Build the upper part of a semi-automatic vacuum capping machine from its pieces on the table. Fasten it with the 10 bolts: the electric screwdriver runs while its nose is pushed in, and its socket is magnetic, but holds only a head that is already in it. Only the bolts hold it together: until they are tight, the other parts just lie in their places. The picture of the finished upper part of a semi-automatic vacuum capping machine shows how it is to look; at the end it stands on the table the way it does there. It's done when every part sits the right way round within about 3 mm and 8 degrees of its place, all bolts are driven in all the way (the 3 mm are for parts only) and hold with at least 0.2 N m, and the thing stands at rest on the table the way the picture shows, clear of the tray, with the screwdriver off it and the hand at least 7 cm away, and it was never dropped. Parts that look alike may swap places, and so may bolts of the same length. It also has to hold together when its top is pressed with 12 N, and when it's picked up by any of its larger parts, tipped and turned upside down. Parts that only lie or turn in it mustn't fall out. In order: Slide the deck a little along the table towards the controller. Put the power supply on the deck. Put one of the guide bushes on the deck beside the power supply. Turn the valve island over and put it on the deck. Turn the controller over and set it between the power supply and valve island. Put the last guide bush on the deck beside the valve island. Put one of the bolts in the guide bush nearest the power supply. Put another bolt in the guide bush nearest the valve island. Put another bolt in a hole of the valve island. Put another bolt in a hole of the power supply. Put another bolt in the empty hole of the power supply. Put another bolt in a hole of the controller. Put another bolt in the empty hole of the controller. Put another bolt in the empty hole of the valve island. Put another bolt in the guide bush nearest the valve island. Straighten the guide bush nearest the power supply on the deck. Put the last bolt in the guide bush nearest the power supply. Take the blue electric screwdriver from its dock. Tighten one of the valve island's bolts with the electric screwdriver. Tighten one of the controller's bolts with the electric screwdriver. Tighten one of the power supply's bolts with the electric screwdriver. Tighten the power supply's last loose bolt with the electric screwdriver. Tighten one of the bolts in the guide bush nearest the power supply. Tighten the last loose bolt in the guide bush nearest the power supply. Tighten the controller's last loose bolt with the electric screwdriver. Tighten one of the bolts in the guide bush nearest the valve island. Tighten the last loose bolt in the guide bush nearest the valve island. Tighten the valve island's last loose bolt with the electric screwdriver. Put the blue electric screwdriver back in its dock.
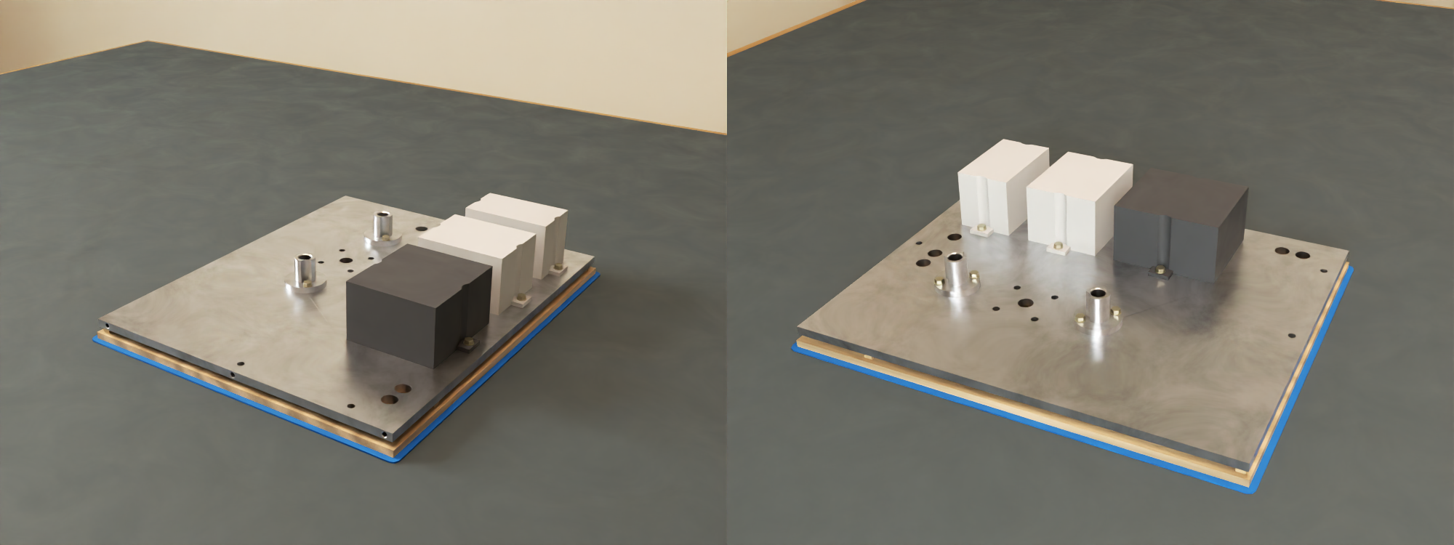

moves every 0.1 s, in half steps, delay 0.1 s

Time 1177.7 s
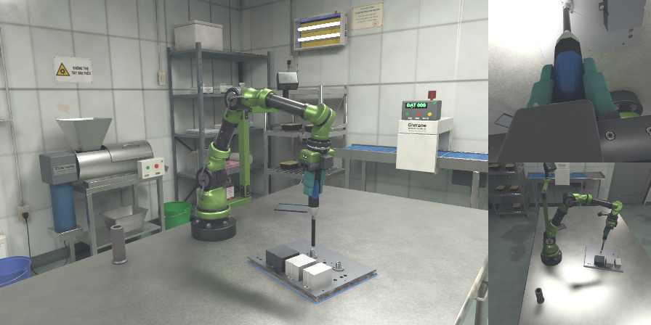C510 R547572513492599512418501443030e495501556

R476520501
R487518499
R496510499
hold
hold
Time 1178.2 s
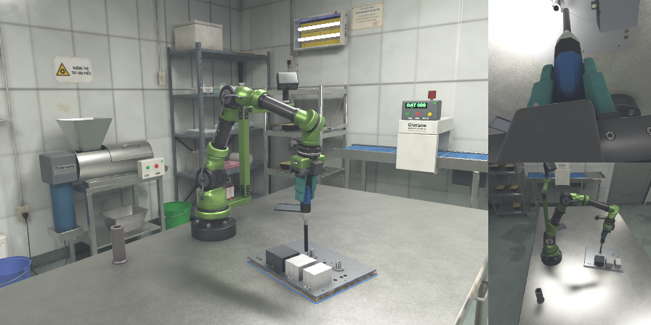C510 R542576513494599512418502443030e491499558

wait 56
R501500501
R503500503
R504502504
R504502507
R506504506
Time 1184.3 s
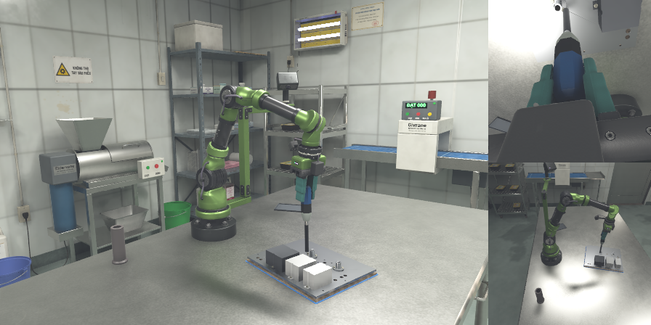C510 R543576514494599512418502443030e491499558

R504504501
R503502500
R500500500
hold
hold
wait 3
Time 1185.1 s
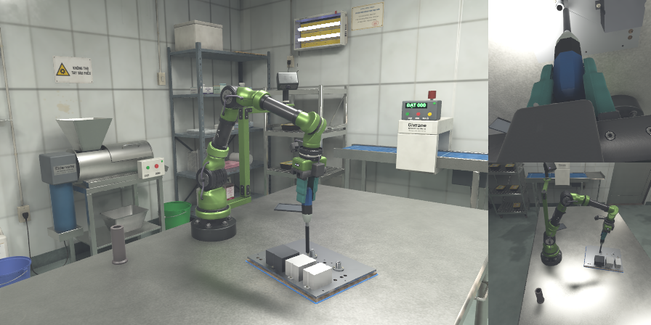C510 R543577515494599512418502443030e492500558

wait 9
R501504501
R501512501
R501520501
R500524500
R500516500
R500510500
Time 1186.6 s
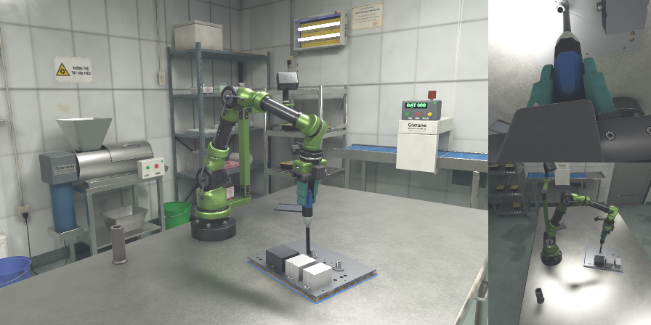C510 R544579515494599512418502443031e492500557

hold
hold
R499512501
hold
hold
